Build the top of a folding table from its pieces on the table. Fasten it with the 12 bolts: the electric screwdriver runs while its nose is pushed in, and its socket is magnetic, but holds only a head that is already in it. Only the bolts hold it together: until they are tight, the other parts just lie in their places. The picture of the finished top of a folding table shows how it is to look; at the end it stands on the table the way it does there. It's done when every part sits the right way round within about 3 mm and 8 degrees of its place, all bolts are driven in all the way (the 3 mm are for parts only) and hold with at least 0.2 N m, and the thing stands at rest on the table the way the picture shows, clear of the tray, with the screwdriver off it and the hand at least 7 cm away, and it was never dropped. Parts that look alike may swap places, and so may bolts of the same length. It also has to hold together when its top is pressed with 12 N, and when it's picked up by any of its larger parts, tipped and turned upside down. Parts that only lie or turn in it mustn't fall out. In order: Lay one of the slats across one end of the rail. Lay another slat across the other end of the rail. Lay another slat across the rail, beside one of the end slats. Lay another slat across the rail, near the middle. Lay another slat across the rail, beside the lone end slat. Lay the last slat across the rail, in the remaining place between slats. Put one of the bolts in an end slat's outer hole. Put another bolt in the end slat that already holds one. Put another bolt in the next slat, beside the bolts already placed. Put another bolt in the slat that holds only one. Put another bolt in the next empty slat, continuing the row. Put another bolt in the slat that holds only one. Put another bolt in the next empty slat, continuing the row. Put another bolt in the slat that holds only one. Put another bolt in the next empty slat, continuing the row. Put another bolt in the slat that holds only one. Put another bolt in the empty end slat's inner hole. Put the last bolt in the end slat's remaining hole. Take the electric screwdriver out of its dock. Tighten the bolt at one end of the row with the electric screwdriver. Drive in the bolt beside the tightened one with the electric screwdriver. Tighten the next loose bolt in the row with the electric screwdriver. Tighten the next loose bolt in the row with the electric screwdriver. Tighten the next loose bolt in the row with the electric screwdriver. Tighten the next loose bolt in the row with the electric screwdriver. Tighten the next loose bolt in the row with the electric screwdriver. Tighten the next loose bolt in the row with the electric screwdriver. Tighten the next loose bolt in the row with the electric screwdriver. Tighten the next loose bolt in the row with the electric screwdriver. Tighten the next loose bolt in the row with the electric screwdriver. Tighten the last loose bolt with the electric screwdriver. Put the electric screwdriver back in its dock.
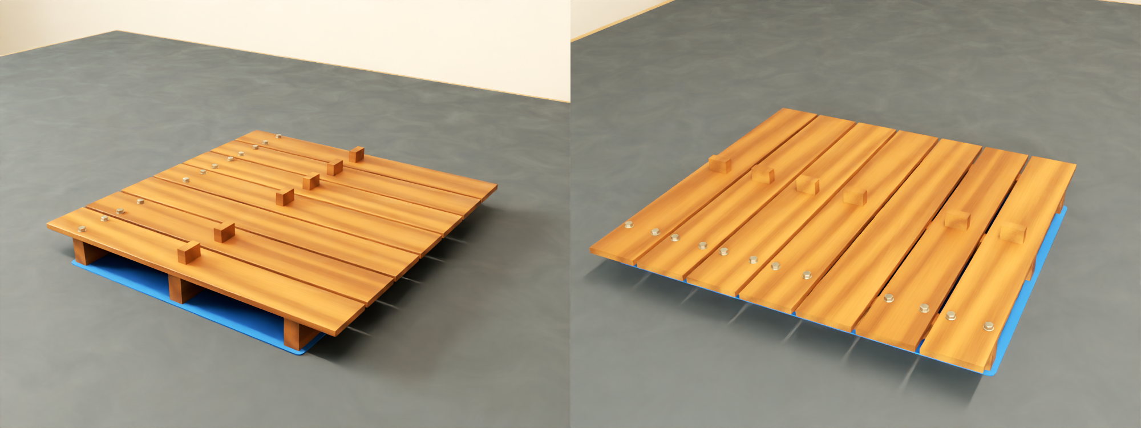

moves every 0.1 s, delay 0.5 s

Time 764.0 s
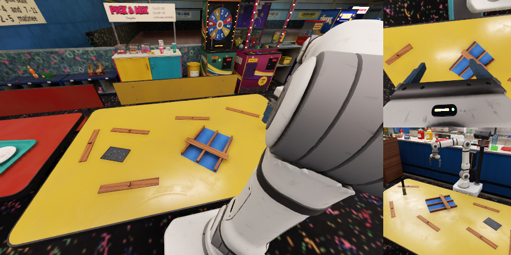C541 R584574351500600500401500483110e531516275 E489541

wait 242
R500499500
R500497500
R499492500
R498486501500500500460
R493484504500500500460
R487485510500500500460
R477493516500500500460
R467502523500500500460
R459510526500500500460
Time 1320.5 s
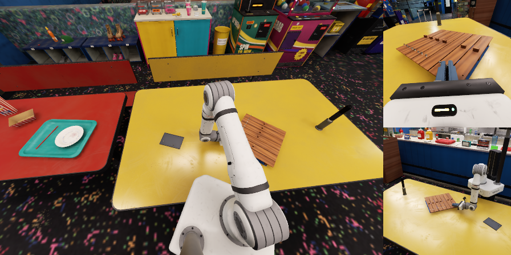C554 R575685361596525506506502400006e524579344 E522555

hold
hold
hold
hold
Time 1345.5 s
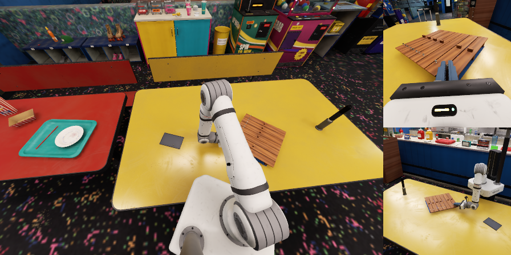C554 R572683358596526506506501400006e521577342 E522555

hold
R500500499
hold
R501501499
R501501500
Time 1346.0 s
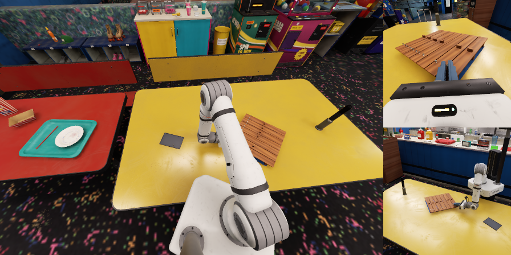C555 R572684357596526506506501400006e521577342 E522555

hold
R501500501
R500500501
R500501500
R499502500
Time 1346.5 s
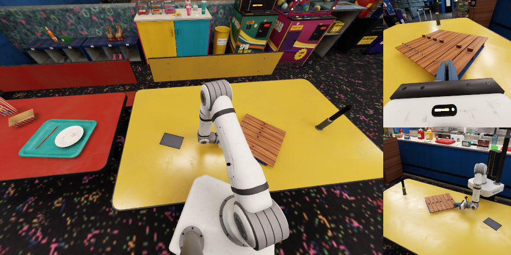C555 R572684357596526507507501400006e521577342 E522555

hold
R500501500
R500501500
R500501500
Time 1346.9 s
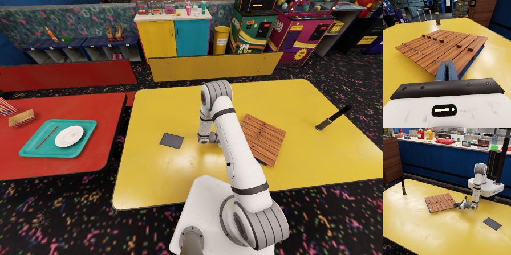C555 R572684357596526506507501400006e521577342 E522555

R500501500
hold
hold
hold
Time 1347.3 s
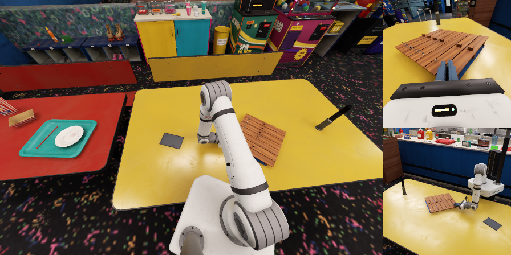C555 R572685357596526507507501400006e521578343 E522555

hold
hold
hold
hold
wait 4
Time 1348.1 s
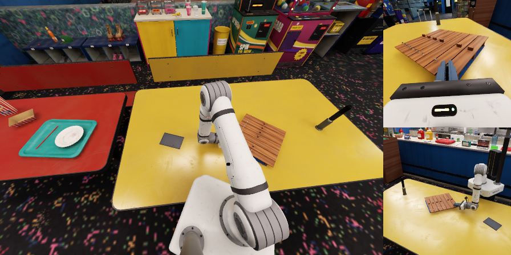C554 R572685358596526507507501400006e521578343 E522555

hold
hold
hold
hold
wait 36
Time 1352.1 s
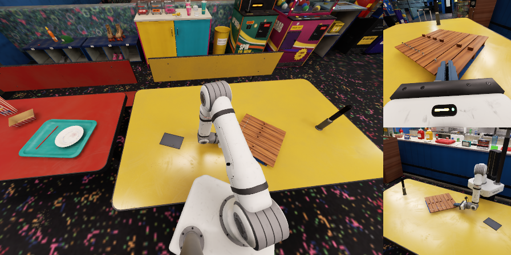C554 R572685358596526507507501400006e521578343 E522555

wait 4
R500501500500500500514
R500501500500500500505
hold
hold
hold
R500500499
R500498499
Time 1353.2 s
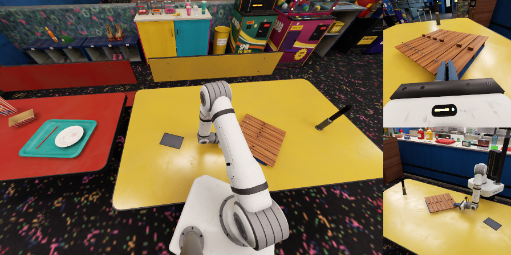C554 R572685358597525507507501400006e521578343 E522555

R499493499
R497488500500501502503
R491485500500501504500
R483485500501500507500
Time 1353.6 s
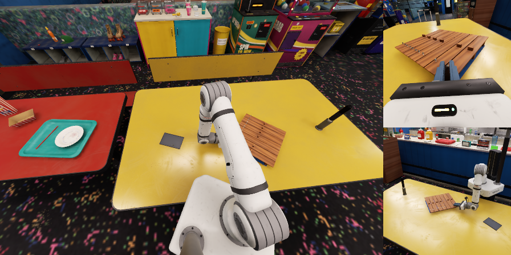C554 R572685358597525507507501400011e521578343 E522555

R470486499502500511496
R461487499502501515500
R456489498502502517500
R454491497503502518500
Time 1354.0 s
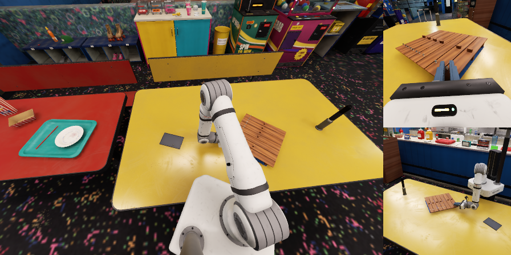C555 R571682357596527506506501400014e520573340 E522555

R451493497503503519500
R450495497503503519500
R450496498502503519500
R452497498502503519500
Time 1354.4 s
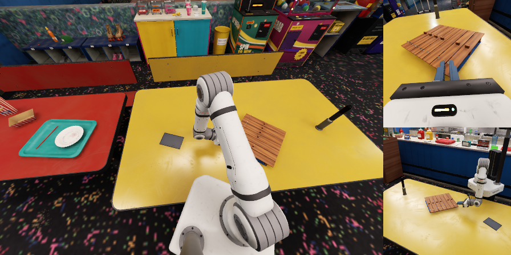C555 R558676357590543506505504400010e515559331 E522555

R452498498502503519500
R453500498501503519500
R451501498501504519500
R451502498501504519500
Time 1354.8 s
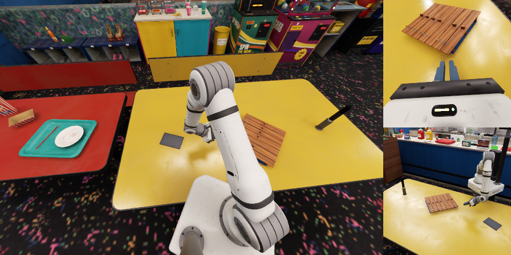C555 R538673356576564506500509400010e511549321 E522555

R450502499501504519500
R452503499501504519500
R452503499501504519500
R453504498500504519500
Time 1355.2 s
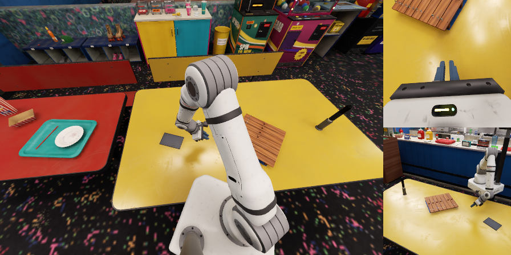C554 R519672355557582505493511401010e509543314 E522555

R454505498500504519500
R454508498500504519500
R454511498499504518500
R457513498499504517500
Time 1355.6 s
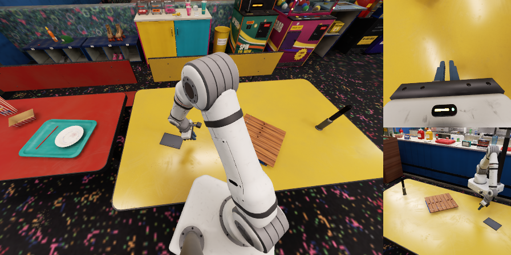C555 R499672354534594504484510402010e508540310 E522555

R467513499499503513500
R479512499499502509500
R489510500500501505500
R495507500
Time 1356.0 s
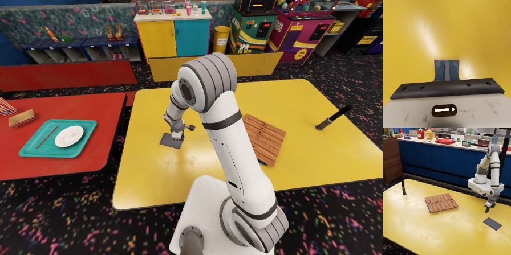C554 R480674353509600503477505403010e505541310 E522555

R499503499500500501500
hold
hold
hold
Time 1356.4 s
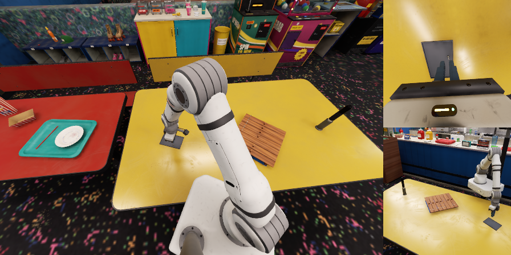C555 R469679353493600502473500404010e503545312 E522555

hold
hold
hold
hold
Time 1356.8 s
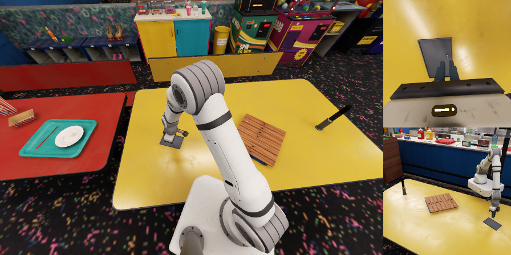C555 R468680353492600502473500404010e502545312 E522555

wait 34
R500500500
R502503500500499500500
R505507500500498500500
R509513499500497500500
R511517499500496500500
R511517498500496500500
R508514499500497500500
R504510499
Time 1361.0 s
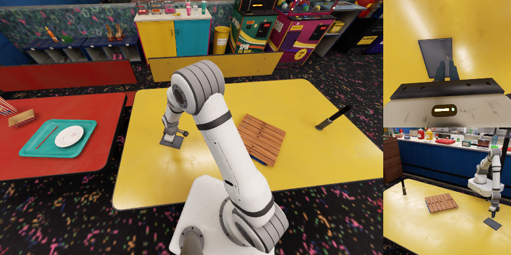C554 R469682353492600502474500403010e502546313 E522555

R501508500
R500506500
R500505500
R500504500
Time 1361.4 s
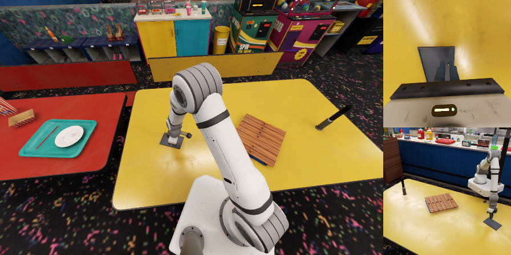C555 R473688352492600502479500402010e502549316 E522555

R500504500
hold
R499501499
R498500499
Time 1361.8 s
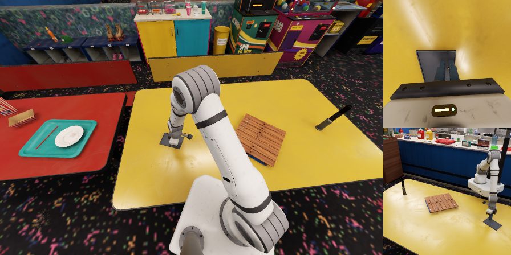C555 R473691352492600502480500402010e502551318 E522555

R496500499
R495500500
R494500501
R494500501
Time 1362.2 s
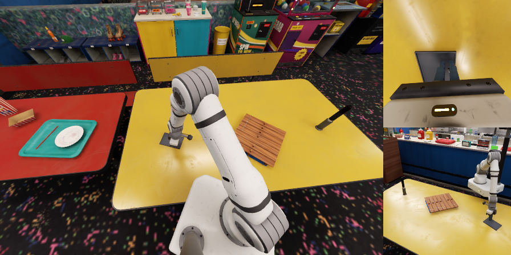C555 R473692352492600502480500402010e501552318 E522555

R495500501
R496501501
R497502500
R499502500
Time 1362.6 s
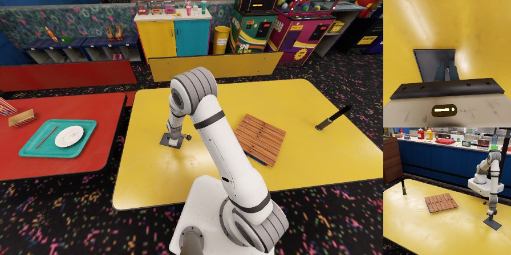C555 R471692352492600502480500402010e500553318 E522555

R500502500500500500490
hold
hold
hold
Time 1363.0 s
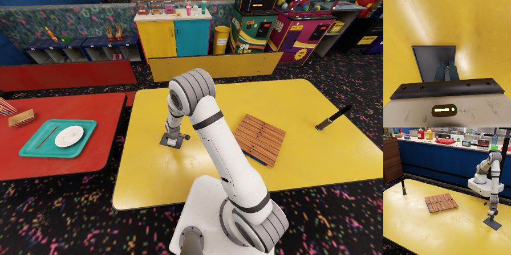C555 R470693353492600502480500402010e499554318 E522555

hold
hold
hold
hold
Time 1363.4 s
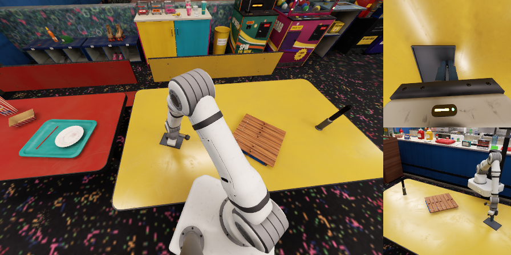C554 R470693353492600502480500402006e499554318 E522555

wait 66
R500500500
R501496500
R501489501
R506482501500500498500
R513480500500499495500
R524480499500498490500
R535481499501498486500
R543484499501498483500
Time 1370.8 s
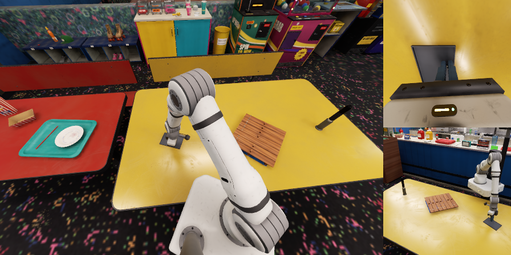C555 R470692352492600502480500402006e500552317 E522555

R547488499501498481500
R547490499501498480500
R546491499501498481500
R546491499501498481500
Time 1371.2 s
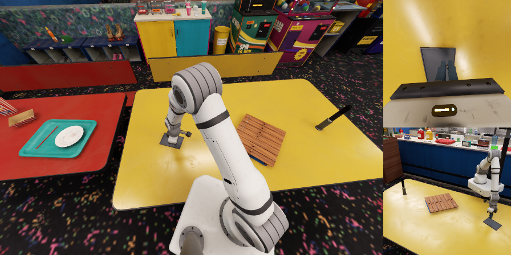C555 R477684353501600502482502402006e504546313 E522555

R548492499501498480500
R548493499501498480500
R547493499500497480500
R547494499500498480500
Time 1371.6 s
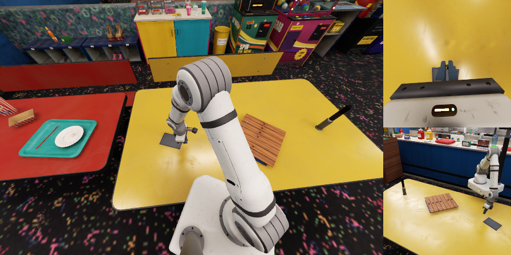C555 R495679352526596503486507401006e506543312 E522555

R547494499500498480500
R548495499500498480500
R547496499500498481500
R547497499500499481500
